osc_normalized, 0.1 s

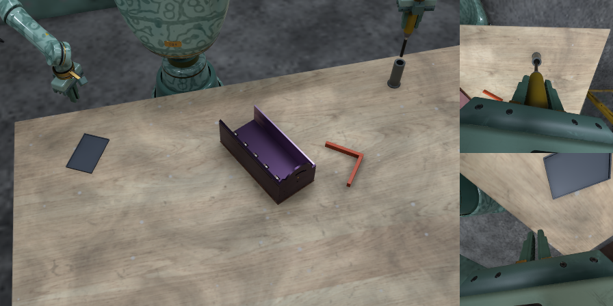R 330 -329 114, 0 0 -100, 94 -34 0, 7. L 130 791 288, -1 1 -100, -5 100 1, 30. Base. Camera 1626 325 1621, -58 -6 -81, -6 100 -3

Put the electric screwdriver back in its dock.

[0.000, 0.000, 0.000, 0.000, 0.000, 0.000, 0.84, -0.002, 0.000, -0.017, 0.000, 0.000, 0.000, 1.00, 0.000, 0.000, 0.000]
